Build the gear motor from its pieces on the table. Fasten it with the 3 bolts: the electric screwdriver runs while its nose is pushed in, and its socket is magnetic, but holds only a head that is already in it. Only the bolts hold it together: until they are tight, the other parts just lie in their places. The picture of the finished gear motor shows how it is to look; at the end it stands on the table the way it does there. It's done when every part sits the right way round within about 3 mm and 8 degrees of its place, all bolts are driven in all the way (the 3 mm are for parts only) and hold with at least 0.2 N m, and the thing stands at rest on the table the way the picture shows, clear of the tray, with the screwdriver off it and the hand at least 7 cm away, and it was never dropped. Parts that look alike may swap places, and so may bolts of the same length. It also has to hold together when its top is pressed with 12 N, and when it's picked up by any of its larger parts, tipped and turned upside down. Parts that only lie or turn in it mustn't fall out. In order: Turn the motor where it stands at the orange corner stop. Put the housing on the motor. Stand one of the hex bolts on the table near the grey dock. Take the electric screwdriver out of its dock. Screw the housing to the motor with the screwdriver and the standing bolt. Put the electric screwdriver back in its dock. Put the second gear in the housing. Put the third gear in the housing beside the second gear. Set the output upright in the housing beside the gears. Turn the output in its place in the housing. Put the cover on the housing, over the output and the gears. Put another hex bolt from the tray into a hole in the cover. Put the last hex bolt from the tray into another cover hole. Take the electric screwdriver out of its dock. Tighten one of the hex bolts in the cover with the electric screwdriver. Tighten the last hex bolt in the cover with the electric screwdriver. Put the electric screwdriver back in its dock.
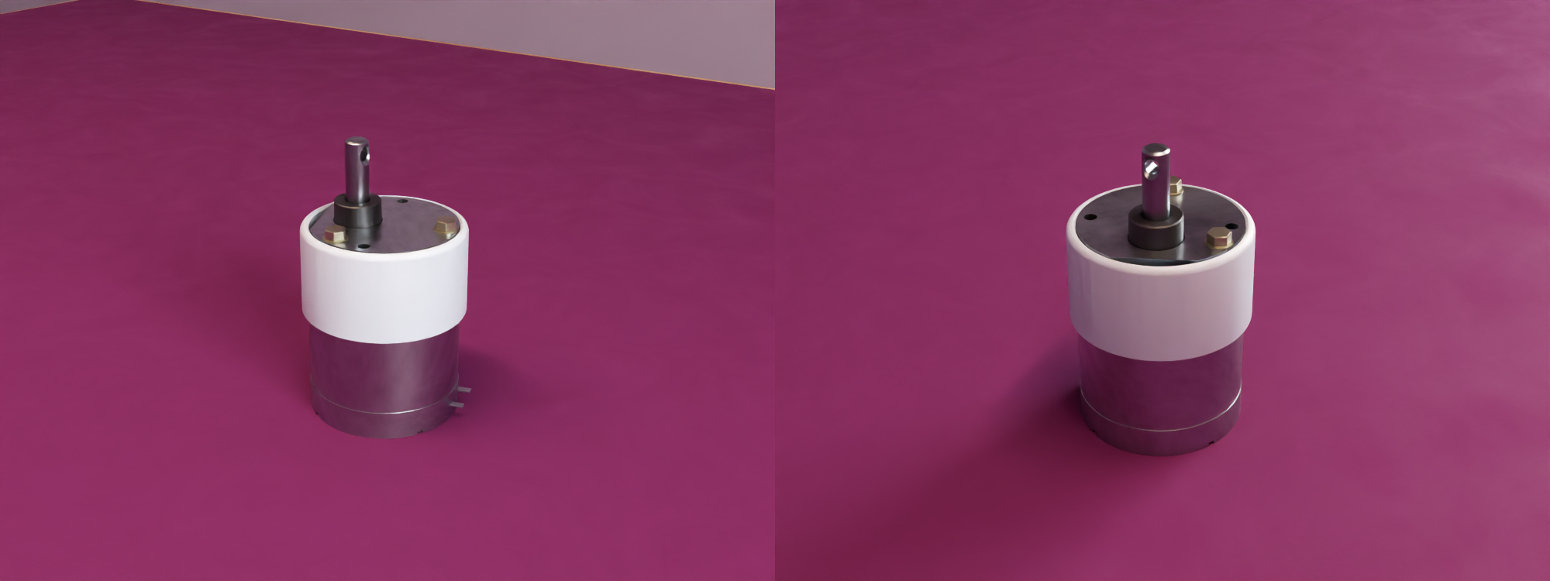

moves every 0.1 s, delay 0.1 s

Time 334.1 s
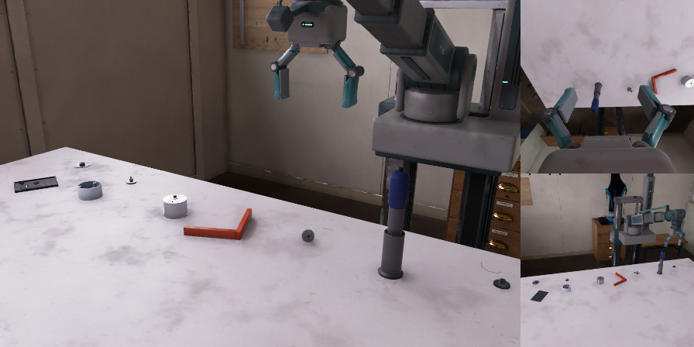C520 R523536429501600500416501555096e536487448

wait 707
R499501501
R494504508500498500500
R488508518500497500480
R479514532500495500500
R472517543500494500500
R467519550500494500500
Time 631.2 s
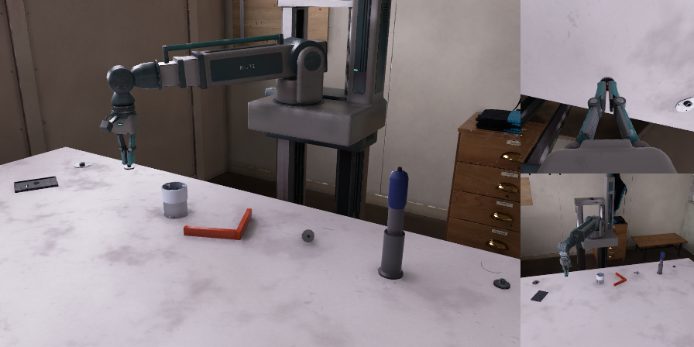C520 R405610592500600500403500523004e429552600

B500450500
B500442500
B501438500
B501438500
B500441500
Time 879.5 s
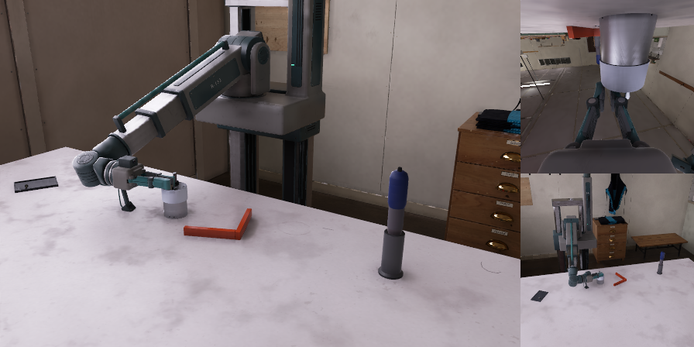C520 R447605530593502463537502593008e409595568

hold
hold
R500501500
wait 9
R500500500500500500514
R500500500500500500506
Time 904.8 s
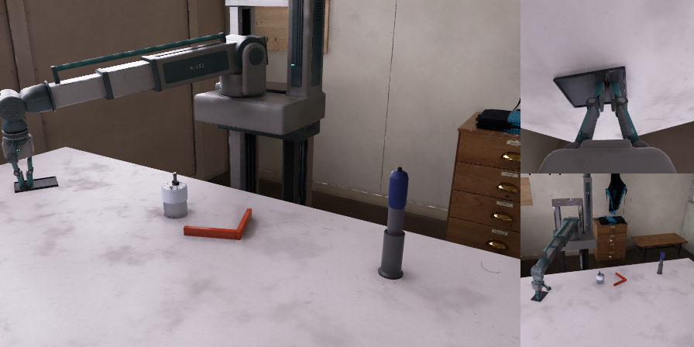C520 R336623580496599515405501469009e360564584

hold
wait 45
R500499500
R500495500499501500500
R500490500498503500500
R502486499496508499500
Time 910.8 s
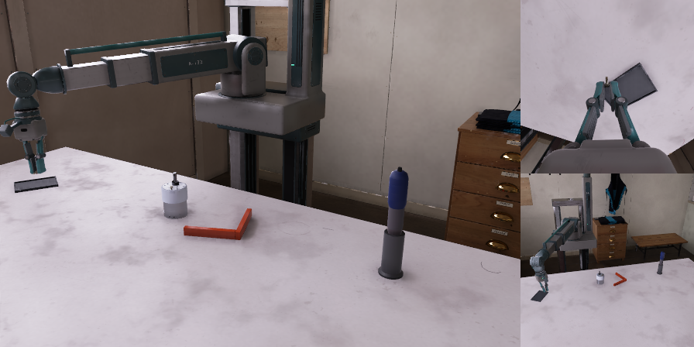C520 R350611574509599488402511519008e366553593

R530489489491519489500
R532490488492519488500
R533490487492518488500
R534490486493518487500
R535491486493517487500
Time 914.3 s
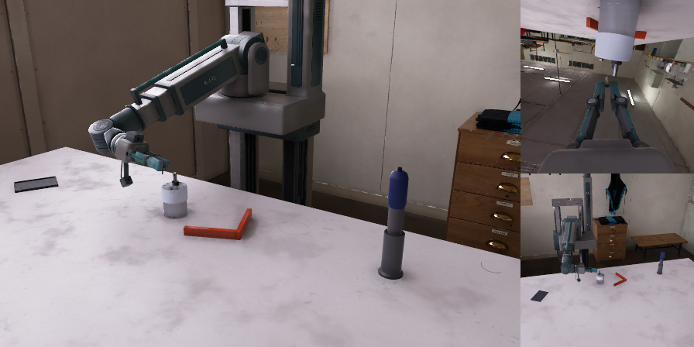C520 R443598541577511437562511578008e415583592

R503512499506502488500
R502514500503501493500
R501511500
hold
R500502500
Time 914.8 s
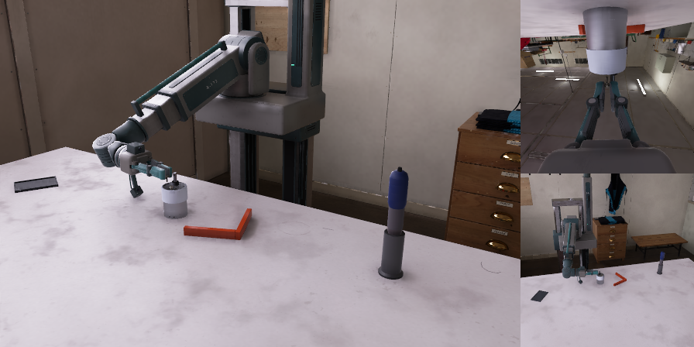C520 R444603540577505436564500577008e416590592

hold
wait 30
R500500500501500499500
R501501500501500498500
hold
hold
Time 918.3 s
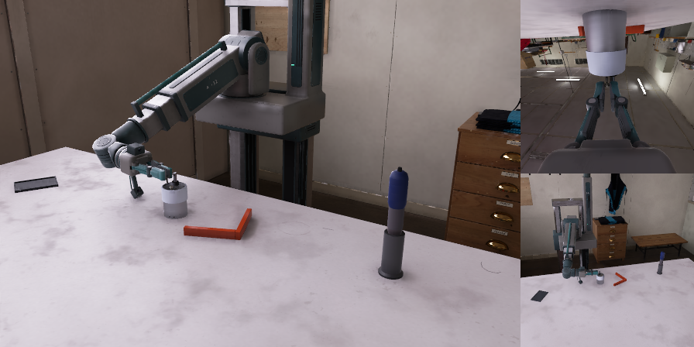C520 R444603541577505436564499577008e416590592

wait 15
R500501500
hold
hold
hold
R500501500
hold
hold
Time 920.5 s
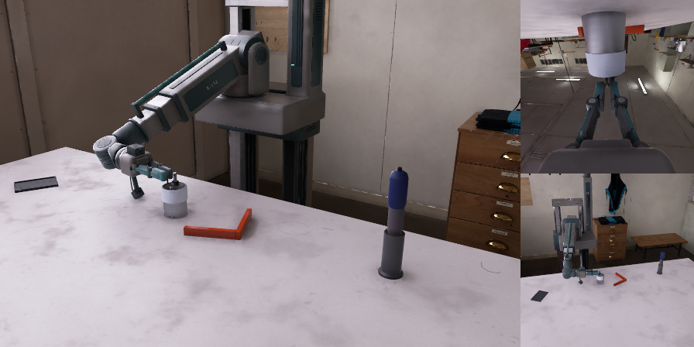C520 R444604541577505436564499577008e416591592

R500501500
hold
R500501500
hold
R500501500
hold
R500501500
R500501500
hold
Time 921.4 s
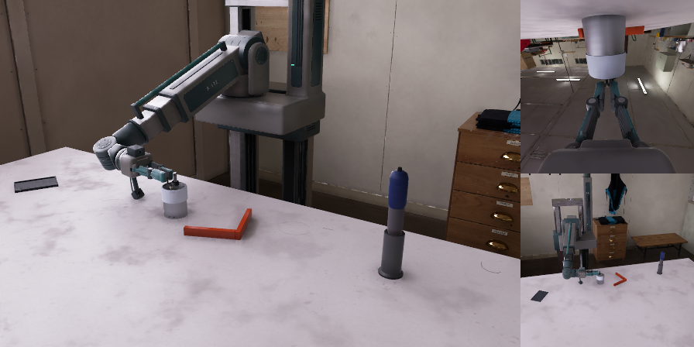C520 R444604541577505436564499577008e416591592

R500501500
hold
R500501500
R500501500
hold
R500501500
R500501500
hold
R500501500
hold
R500501500
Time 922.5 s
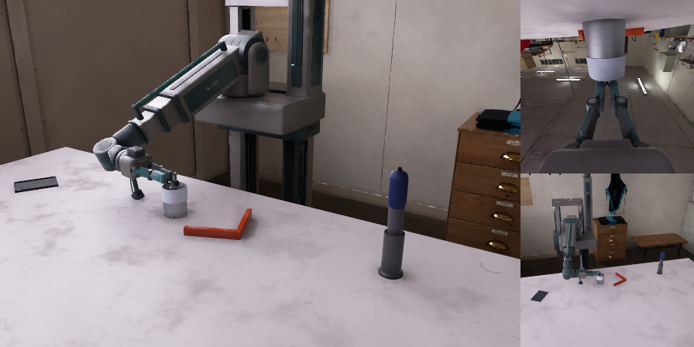C520 R444605541577505436564499577008e416592592

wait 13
R500501500
hold
hold
hold
hold
R500501500
hold
hold
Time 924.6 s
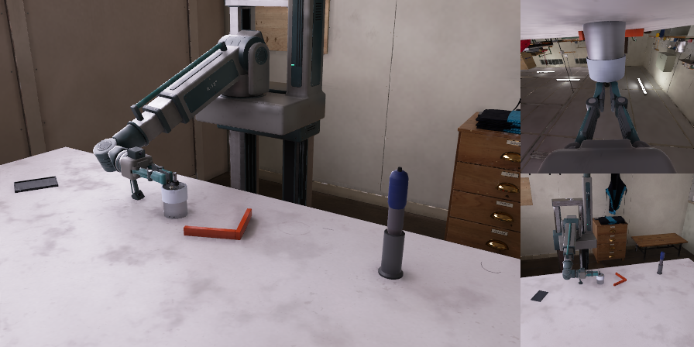C520 R444606541577505436564499577008e416593592

hold
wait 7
R500500500500500500515
R500500500500500500506
hold
hold
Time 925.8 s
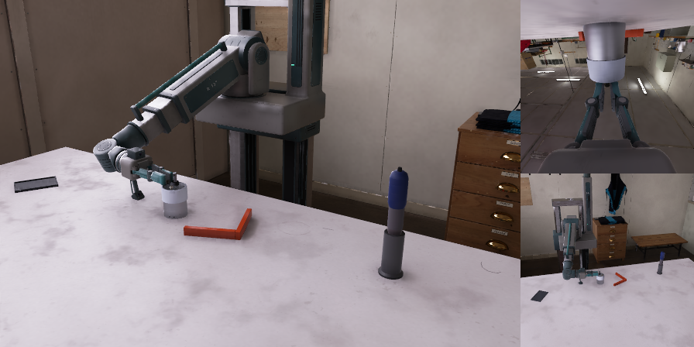C520 R444606541577505436564499577019e416593592

hold
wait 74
R500499500
R500493500
R501486500500499502500
R505479499500496507500
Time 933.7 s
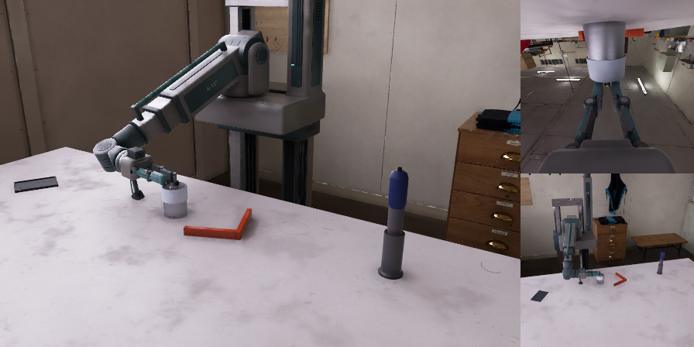C520 R444605540577505436564499577014e416591592

R509475496500493512540
R517473491500490515540
R523472486500488516540
R529474483500486517540
R533476482499485517500
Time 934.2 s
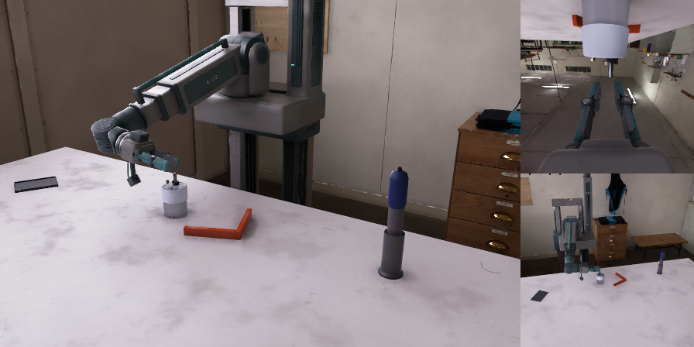C520 R450594537582520447553510585036e420574583

R536479480499485517500
R538481478498484516500
R540482477498484516500
R541482476498484516500
R543481474498484516500
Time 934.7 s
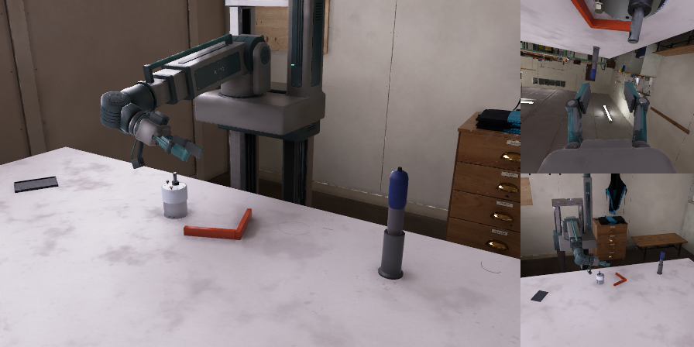C520 R466585528585541466527522594056e432557566

R544481473498484516500
R547481472498484515500
R549482472498485515500
R551483469497485515500
R551483466497485516500
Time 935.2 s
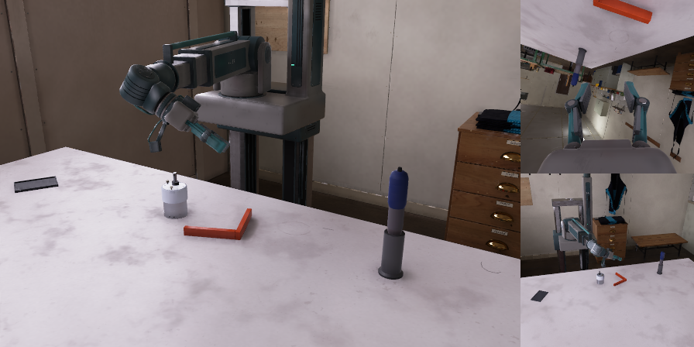C520 R486577517579560484499527596056e452542547

R552483465497485516500
R552484465497485515500
R553485466497486515500
R553486466497487514500
R553487466497488515500
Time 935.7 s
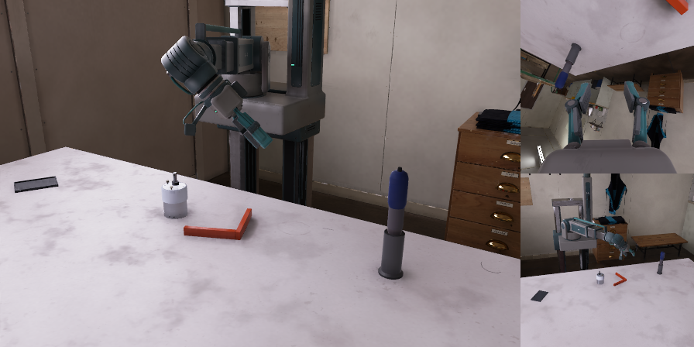C520 R506571504566575496473528592056e472531530

R552487466497488514500
R551489467497488515500
R552490468497489514500
R553492468496490515500
R554493468496490515500
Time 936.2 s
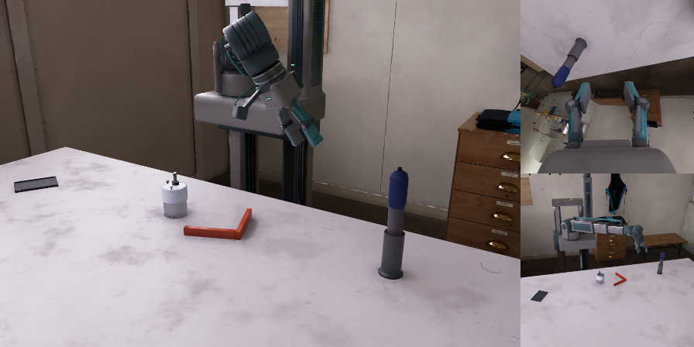C520 R531566488546589504450523583056e506519508

R554494467496490515500
R555494467496491516500
R554496467496492517500
R553498467496492518500
R548504469496493518500
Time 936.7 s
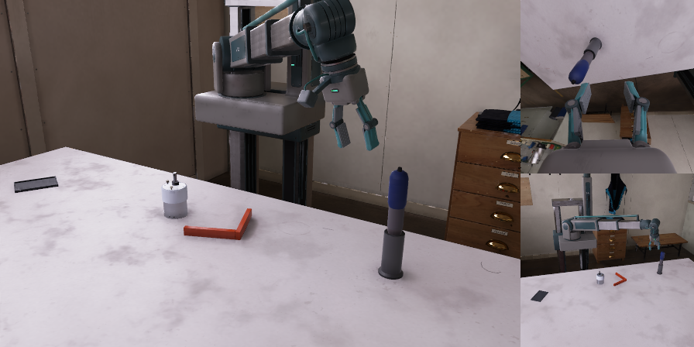C520 R554564474523597503434513574056e538512494

R540510474497494518500
R527518483498496514500
R514525491498497510500
R505533497499499505500
R500537499
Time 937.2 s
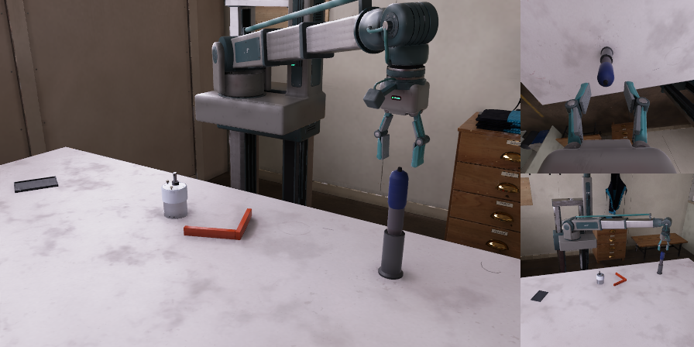C520 R567570466502600500427501569056e558518488

R500534500
R500528500
R500517500
hold
R500503500
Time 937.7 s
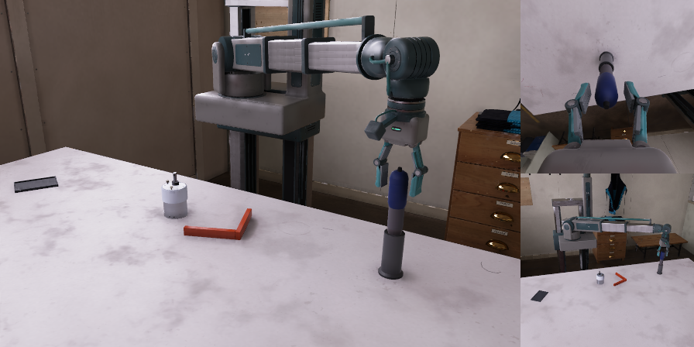C520 R567583466501600500427500569056e558528488

hold
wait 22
R500501499500500499500
R500503498500500498500
R500505498
R501505498
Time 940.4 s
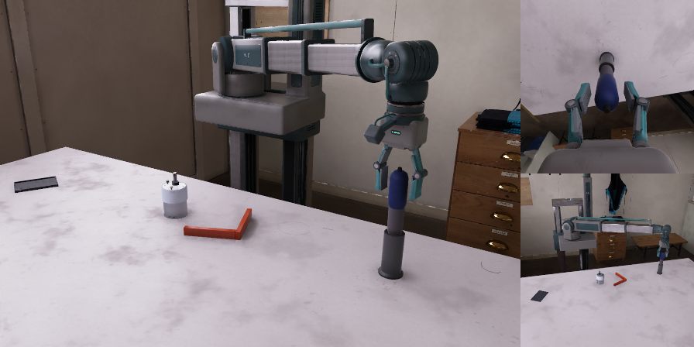C520 R567583465502600500427501569056e558529487

hold
hold
R500500500500500500460
R500500500500500500460
R500500500500500500460
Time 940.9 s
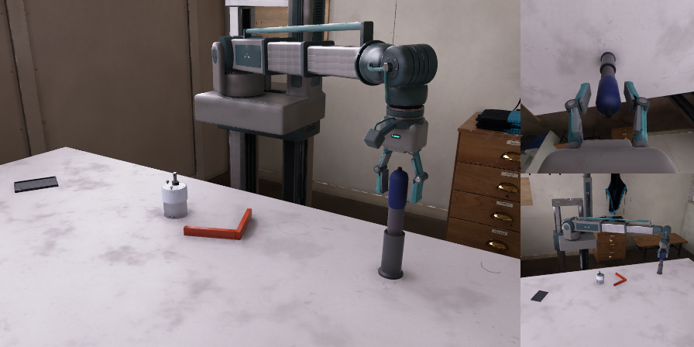C520 R567585465502600500427502569056e558529487

R500500500500500500460
R500500500500500500464
hold
hold
hold
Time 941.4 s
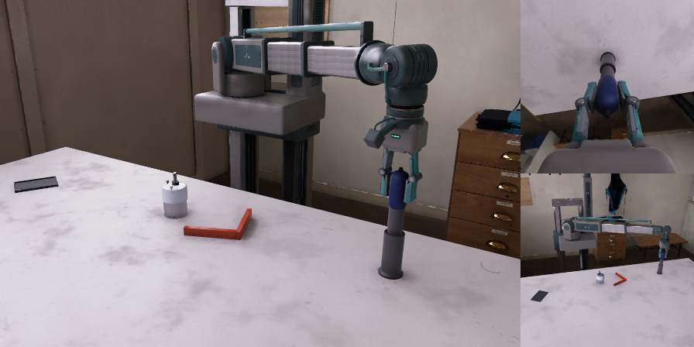C520 R567585465502600500427501569034e558529487

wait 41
R500499500
R500492500
R500483500
R500470500
R499460500
R499451500
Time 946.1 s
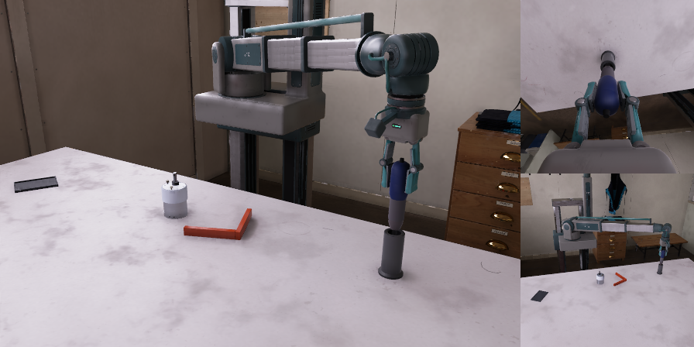C520 R567578465502600500427501569034e558525487

R497446501
R491450505500503500500
R483458510500506500500
R469468518500509500500
R457475525500510500500
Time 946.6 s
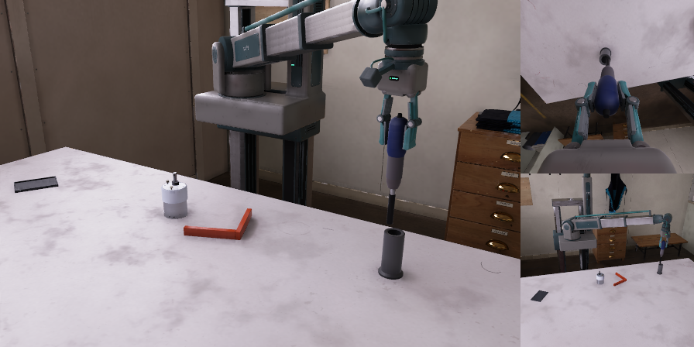C520 R564558467502600500430501572034e556507488

R448481530500510500500
R445486532500510500500
R444489531500509501500
R444490530500509501500
R443492530500508501500
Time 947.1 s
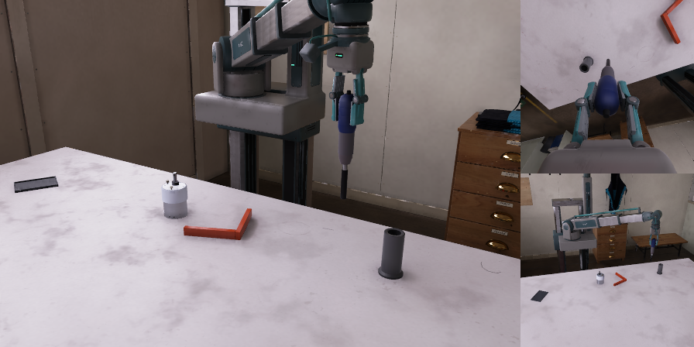C520 R539551480502600500442502582034e532500503

R442493531500508500500
R443494533500508500500
R444495534501508500500
R444496533501508501500
R444497532501508501500
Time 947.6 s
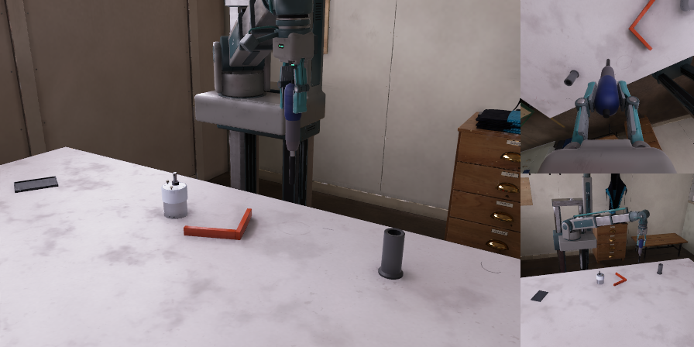C520 R515549494502600500453501588034e510499517

R443497531500508501500
R442497531500508500500
R442499531500508500500
R442500532500508500500
R443502532500508501500
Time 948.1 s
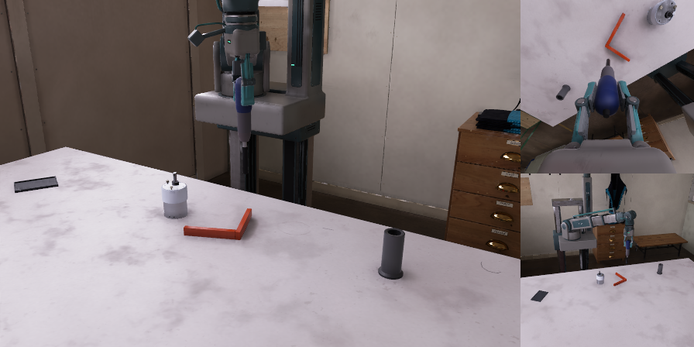C520 R490548507502600500463501593034e489499530

R443503532500508501500
R444505532501508501500
R444506532501508501500
R444508532501509501500
R444509531500509501500
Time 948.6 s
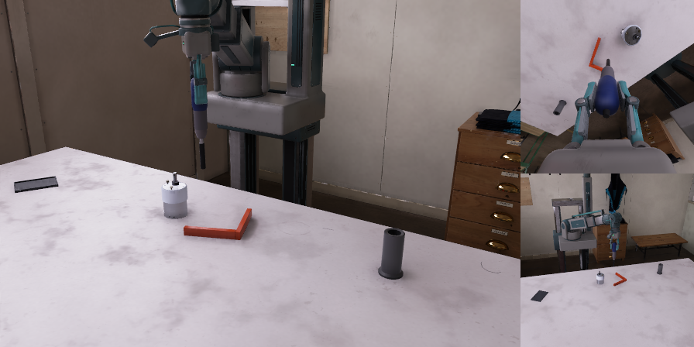C520 R465551521502600500475501597034e469502543

R449514528500510500500
R457519523500510500500
R472523515500508501500
R486522507500505501500
R496515502
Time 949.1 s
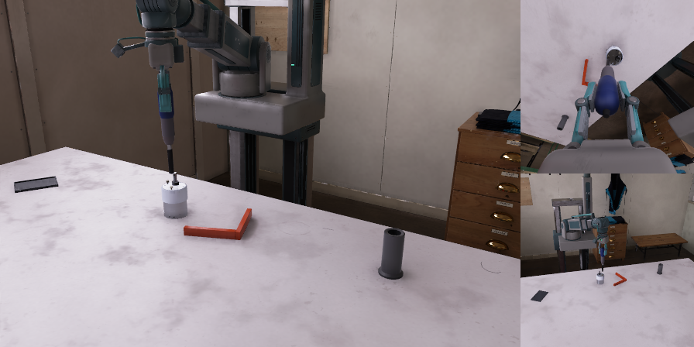C520 R449559529501600499487501599034e456509552

hold
hold
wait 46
R501501501
R501503501499500500500
R502505502498500501500
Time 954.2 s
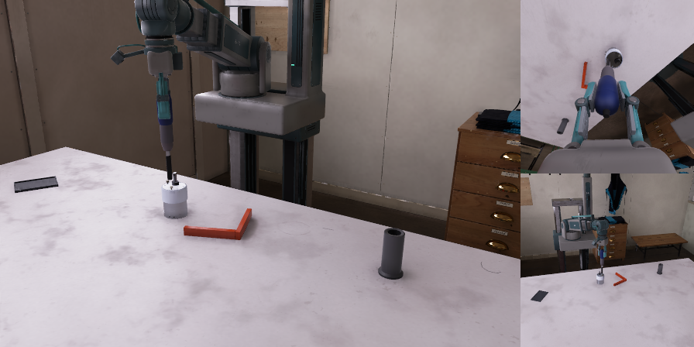C520 R449561529501600499488501599034e456511552

R502505502
R502506501
R501506500
R501506499
R500503500
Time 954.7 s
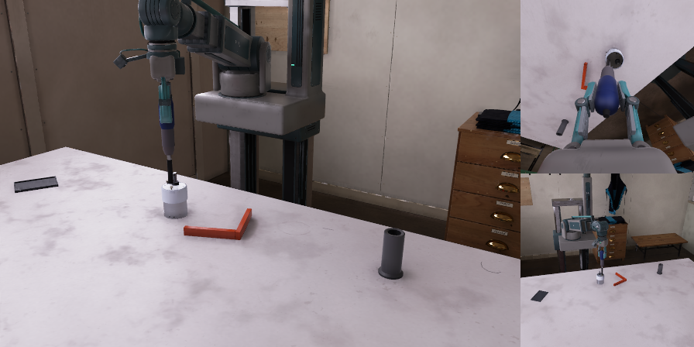C520 R450564530500600498488502599034e457513553

hold
hold
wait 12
R500500500
R500501500
R500502500
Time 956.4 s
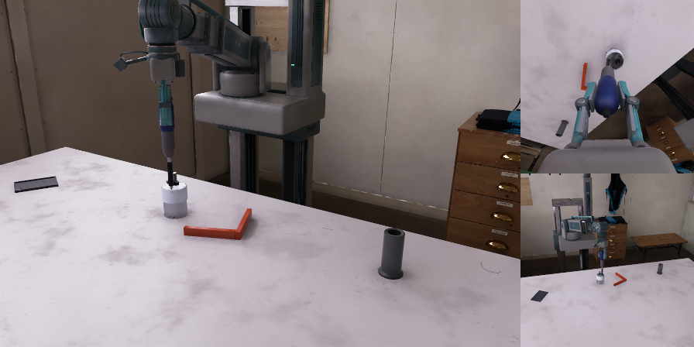C520 R450565530500600498488502599034e457514553

hold
hold
hold
hold
hold
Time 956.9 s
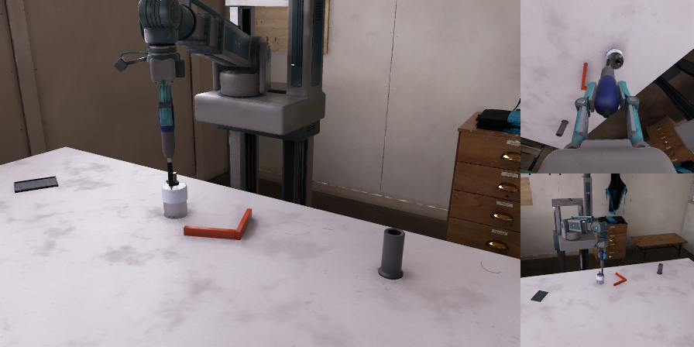C520 R450565530500600497488503599034e457514554

hold
hold
hold
hold
hold
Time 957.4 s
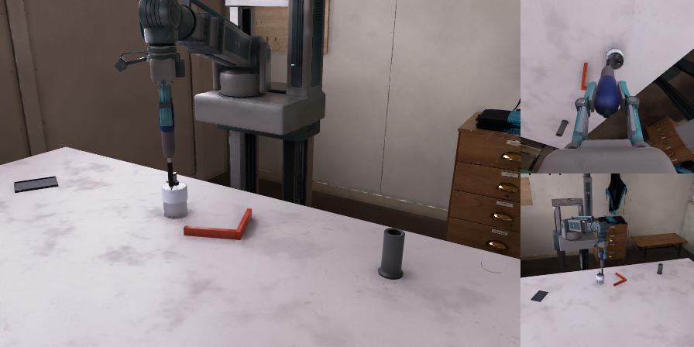C520 R450565530500600497488503599034e457514554

hold
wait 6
R500503500
R500504500
R500505500
R500506500
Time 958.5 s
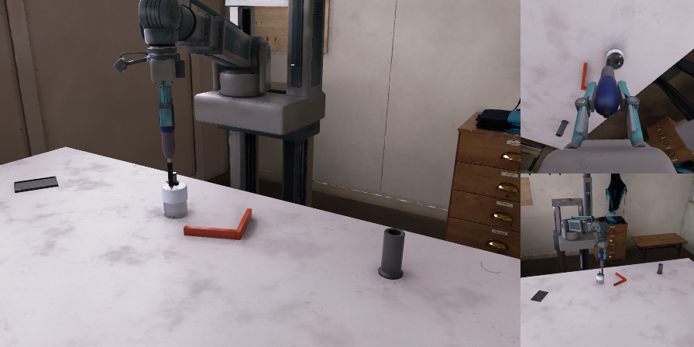C520 R450565530501600497488503599034e457515554

R500507500
R500508500
hold
hold
R500503500
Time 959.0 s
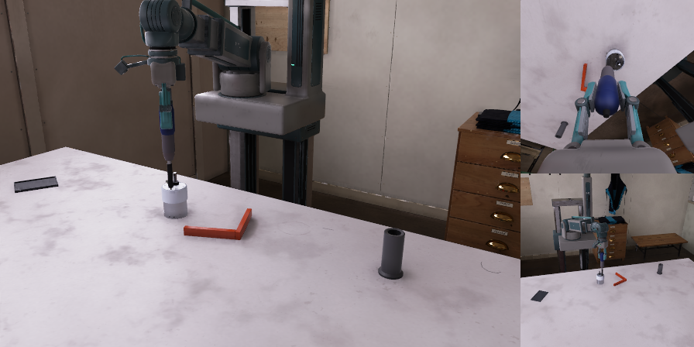C520 R450567530500600497488503599034e457516554

R500502500
R500501500
hold
hold
hold
